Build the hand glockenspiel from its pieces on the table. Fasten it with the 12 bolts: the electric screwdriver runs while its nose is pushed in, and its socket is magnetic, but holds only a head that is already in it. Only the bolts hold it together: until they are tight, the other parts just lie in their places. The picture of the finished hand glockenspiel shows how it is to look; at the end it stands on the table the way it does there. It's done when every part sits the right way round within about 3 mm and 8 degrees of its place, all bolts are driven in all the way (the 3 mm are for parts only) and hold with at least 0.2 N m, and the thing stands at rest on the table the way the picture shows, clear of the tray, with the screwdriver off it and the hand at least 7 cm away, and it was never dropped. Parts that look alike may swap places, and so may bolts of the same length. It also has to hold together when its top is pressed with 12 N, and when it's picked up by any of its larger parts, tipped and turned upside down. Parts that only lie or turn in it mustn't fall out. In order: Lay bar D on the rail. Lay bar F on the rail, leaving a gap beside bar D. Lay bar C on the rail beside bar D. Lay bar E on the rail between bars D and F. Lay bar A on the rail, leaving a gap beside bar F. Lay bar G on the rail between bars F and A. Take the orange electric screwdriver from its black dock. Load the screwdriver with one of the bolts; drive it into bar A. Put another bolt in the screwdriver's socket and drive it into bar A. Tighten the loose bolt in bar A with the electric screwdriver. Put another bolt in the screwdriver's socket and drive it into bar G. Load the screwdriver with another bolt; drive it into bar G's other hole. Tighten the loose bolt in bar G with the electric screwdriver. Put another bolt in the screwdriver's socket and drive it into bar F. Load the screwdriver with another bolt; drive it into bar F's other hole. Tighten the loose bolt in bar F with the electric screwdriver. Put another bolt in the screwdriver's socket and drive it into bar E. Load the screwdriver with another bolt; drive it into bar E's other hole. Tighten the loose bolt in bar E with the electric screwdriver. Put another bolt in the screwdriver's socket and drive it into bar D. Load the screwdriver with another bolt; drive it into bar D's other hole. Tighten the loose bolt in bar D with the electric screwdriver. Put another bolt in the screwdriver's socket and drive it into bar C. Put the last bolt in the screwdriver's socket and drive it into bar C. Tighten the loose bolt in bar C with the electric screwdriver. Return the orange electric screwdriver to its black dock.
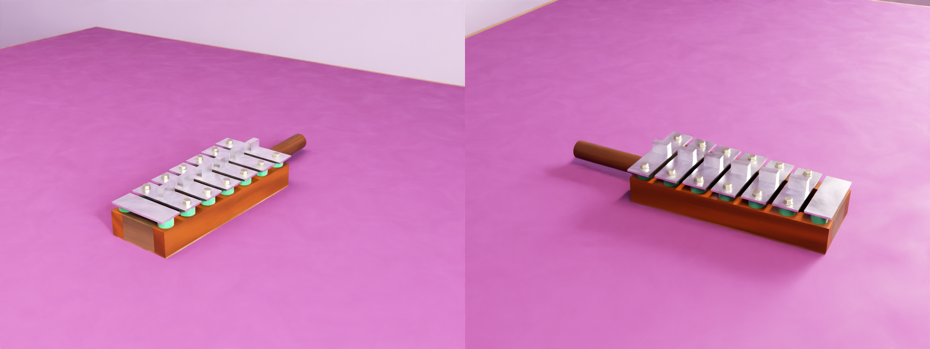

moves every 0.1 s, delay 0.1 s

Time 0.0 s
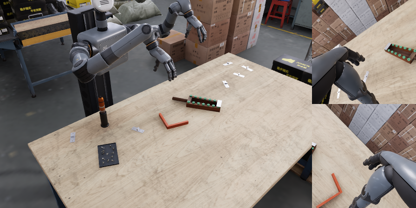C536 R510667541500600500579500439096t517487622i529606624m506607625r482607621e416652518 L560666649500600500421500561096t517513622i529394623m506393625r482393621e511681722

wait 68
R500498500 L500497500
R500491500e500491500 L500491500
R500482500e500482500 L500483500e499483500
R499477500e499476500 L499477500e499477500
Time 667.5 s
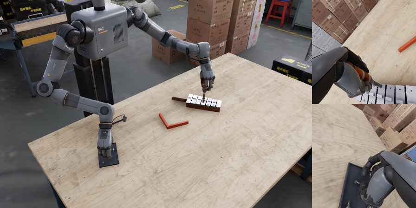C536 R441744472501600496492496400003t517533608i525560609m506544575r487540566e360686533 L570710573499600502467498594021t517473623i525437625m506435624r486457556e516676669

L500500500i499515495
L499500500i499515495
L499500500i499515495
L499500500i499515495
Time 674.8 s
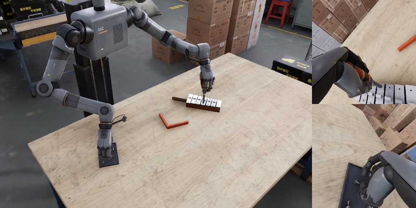C536 R441744472501600496492496400003t517533608i525560609m506544575r487540566e360686533 L570711573499600502467498594021t517473623i525437625m506435624r486457556e517675670

Li499515495
Li499515495
Li499515495
Li499515495
Li499515495
Li499515495
Li499515495
Li499515495
Li499515495
Li499515495
Li499515495
Li499515495
Li499515495
Li499515495
Li499515495
Li499515495
Li499515495
Li499515495
Li499515495
Li499515495
Li499515495
Li499515495
Li499515495
Li499515495
Li499515495
Li499515495
Li499515495
Li499515495
Li499515495
Li499515495
Li499515495
Li499515495
Li499515495
Li499515495
Li499515495
Li499515495
Li499515495
Li499515495
Li499515495
Li499515495
Li499515495
Li499515495
Li499515495
Li499515495
Li499515495
Li499515495
Li499515495
Li499515495
Li499515495
Li499515495
Lt505467487i499515495
Li499515495
Li499515495
Li499515495
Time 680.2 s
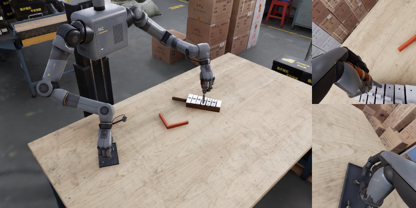C536 R441744472501600496492496400003t517533608i525560609m506544575r487540566e360686533 L570711573500600502467498594021t517473623i525437625m506435624r486457556e516675670

Li499515495
Lt504467487i499515495
Li499515495
Li499515495
Li499515495
Li499515495
Li499515495
Lt503467487i499515495
Li499515495
Li499515495
Li499515495
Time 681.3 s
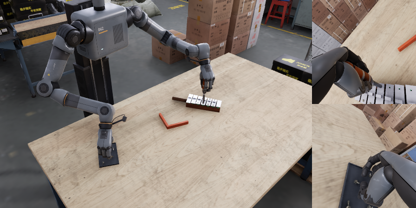C536 R441744472501600496492496400003t517533608i525560609m506544575r487540566e360686533 L570711573500600502467498594021t517473623i525437625m506435624r486457556e516675670

Li499515495
Li499515495
Li499515495
Li499515495
Li499515495
Li499515495
Li499515495
Li499515495
Li499515495
Li499515495
R500501500501500498500 Li499515495
R501504500502501494500 Li499515495
R502506501502501491500 Li499515495
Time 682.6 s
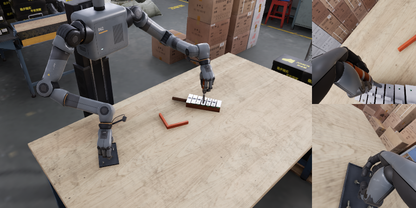C536 R442745472503600497492498400003t517533608i525560609m506544575r487540566e359686534 L570711573499600502467498594021t517473623i525437625m506435624r486457556e516675670

R501506501502501489500 Li499515495
R500506501503501489500 Li499515495
R500506500503502490500 Li499515495
R499507500502501492500 Li499515495
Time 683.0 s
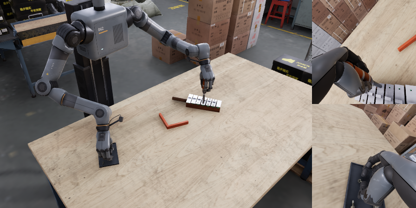C536 R443747472519598501490503401003t517533608i525560609m506544575r487540566e356686538 L570711573499600502467498594021t517473623i525437625m506435624r486457556e516675670

R499506500 Li499515495
R499505500 Li499515495
R500503500 Li499515495
R500503500 Li499515495
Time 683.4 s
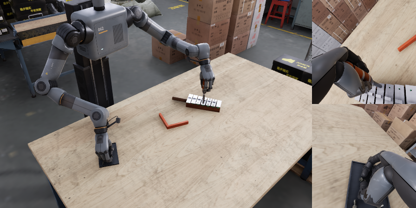C536 R443750472524597502490505401003t517533607i525560609m506544575r487540566e355687539 L570711573499600502467498594021t517473623i525437625m506435624r486457556e516675670

R500502500 Li499515495
Li499515495
Li499515495
Rt500501500i500499499 Li499515495
Rt501504499i500497498m500500498r500501499 Li499515495
Rt501505499i500496498m500500497r500500497 Li499515495
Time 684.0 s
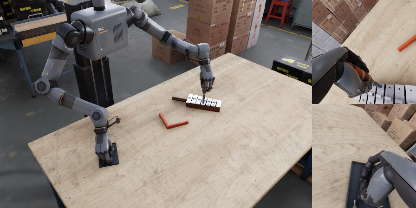C536 R443750472524597502490505401001t518534607i525559608m506544575r487540566e355687539 L570711573499600502467498594021t517473623i525437625m506435624r486457556e516675670

Rm500500497 Li499515495
R500500500m500500497r500500497 Li499515495
Rt500501500i500498500m500500497r500500497 Li499515495
Rt500501500m500500497r500500497 Li499515495
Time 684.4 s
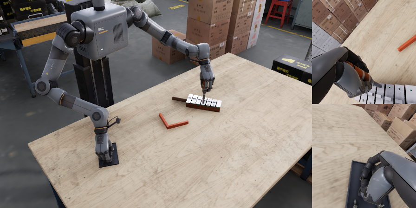C536 R443750472524597502490505401000t518538606i525556607m506544570r487540562e355687539 L570711573499600502467498594021t517473623i525437625m506435624r486457556e516675670

R500501500t500502500i500498500m500500497r500500497 Li499515495
Ri500498500m500500497r500500497 Li499515495
R500502500t499498502i500502502m500500506r500500506 Li499515495
Rt499499501i500501501 Li499515495
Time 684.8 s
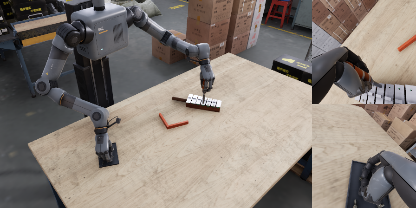C536 R443750472524597502490505401000t518539606i525554607m506544568r487540560e356687539 L570711573499600502467498594021t517473623i525437625m506435624r486457556e516675670

Rt500501500i500499500m500500504r500501504 Li499515495
R499501500t500502499i500497499m500500497r500500497 Li499515495
Rm500500497r500500497 Li499515495
Rm500500497r500500497 Li499515495
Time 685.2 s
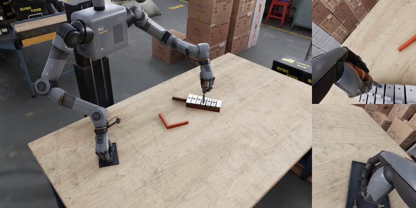C536 R443750472524597502490505401000t518539606i525554608m506544571r487540562e355687539 L570711573499600502467498594021t517473623i525437625m506435624r486457556e516675670

R500502500t500502500m500500497r500500497 Li499515495
Li499515495
R500501501m500500497r500501498 Li499515495
Rm500500497 Li499515495
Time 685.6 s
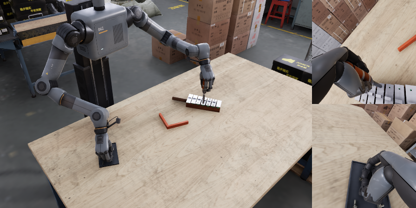C536 R443750472524597502490505401000t518540606i525554608m506544568r487540560e355687539 L570711573499600502467498594021t517473623i525437625m506435624r486457556e516675670

Rm500500498 Li499515495
Li499515495
Rr500501500 Li499515495
Li499515495
Re556546580 Li499515495
Li499515495
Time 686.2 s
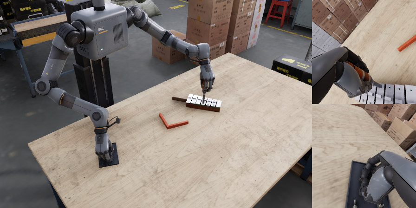C536 R443750472524597502490504401000t518540606i525554608m506544566r487542559e360692546 L570711573500600502467498594021t517473623i525437625m506435624r486457556e516675670

Li499515495
R495503502500501501500 Li499515495
Li499515495
Li499515495
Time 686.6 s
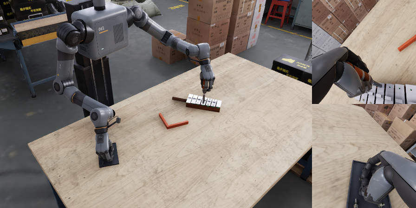C536 R443750473524597502490505401000t518540606i525553608m506544566r487542559e369698559 L570711573499600502467498594021t517473623i525437625m506435624r486457556e516674670

Li499515495
Li499515495
Li499515495
Li499515495
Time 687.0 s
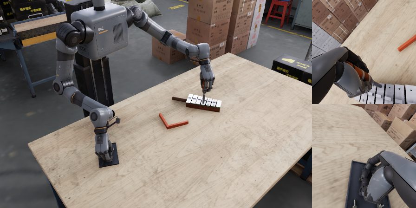C536 R443750472524597502490505401000t518540606i525553608m506544566r487542559e369698559 L570711573499600502467498594021t517473623i525437625m506435624r486457556e516674670

Li499515495
Li499515495
Li499515495
Li499515495
Li499515495
Li499515495
Lt504467487i499515495
Li499515495
Li499515495
Li499515495
Li499515495
Li499515495
Li499515495
Li499515495
Li499515495
Li499515495
Li499515495
Li499515495
Li499515495
Li499515495
Li499515495
R500500500 L500500500i499515495
L504501499501500503500i499515495
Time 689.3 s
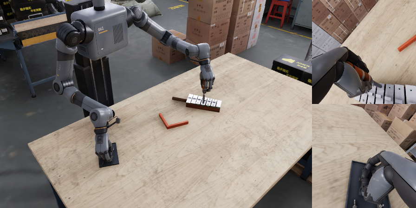C536 R442750472524597502490505401000t518540606i525553608m506544566r487542559e369698559 L570711573499600502467498594021t517473623i525437625m506435624r486457556e516674670

L510501497503500509500i499515495
R500499500t501502500 L514502495505500513500i499515495
R501499500 L516502494506500514500i499515495
R501498500i500497499 L517503494505500515500i499515495m499515494
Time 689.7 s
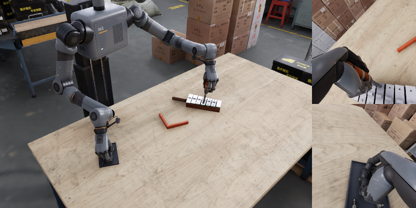C536 R442750473524597502490505401000t518540606i525554608m506544566r487542559e369698559 L575712571483598508469486594021t517473623i525437625m506435624r486457556e522670660

R501496500 L518504495505500515500t504467487i499515495
R501491500 L518505495505500514500i499515495
R502484500500499499500 L517507495505500513500i499515495
R507480504502497496500i500497498 L515506496504499511500i499515495
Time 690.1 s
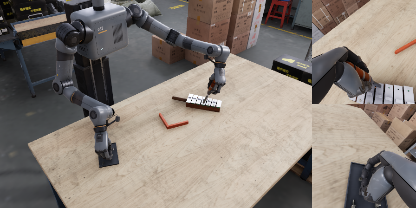C536 R443745473525597502490505401000t518540607i525553608m506544566r487542559e369698560 L581713569462591515474474593021t517473623i525437625m506435624r486457556e528663644

R515478509505494491500 L511503497503499509500i499515495
R521475513508491486500 L505499498502500505500i499515495
R525473516510488482500 L501496499i499515495
R528471518512486481500 L499492501500500497500i499515495
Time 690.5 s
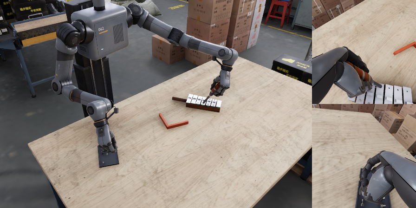C536 R452735478542589517505516401000t518540607i525553608m506544566r487542559e367697559 L583713568453587518476468592021t517473623i525437625m506435624r486457556e530657634

R530471519514485481500e496497485 L496489502499500495500
R533474519516485481500 L495487501498500495500
R534479520518485481500 L495485500
R535487520519485481500 L490485494499500498500
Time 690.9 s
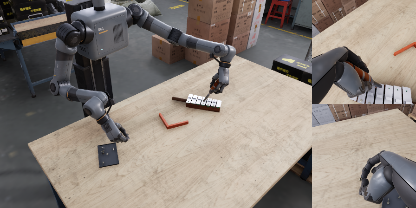C536 R467723488557567547533533412000t518540607i524553608m506544566r487542559e368697552 L582708569459590516474471592021t517473623i525437625m506435624r486457556e529660642

R535495519519485482500 L479487486499501497500
R536503519520485483500 L469488481499502496500
R536509519521485483500 L462488477498503494500
R537514520521485484500 L458488475497503494500
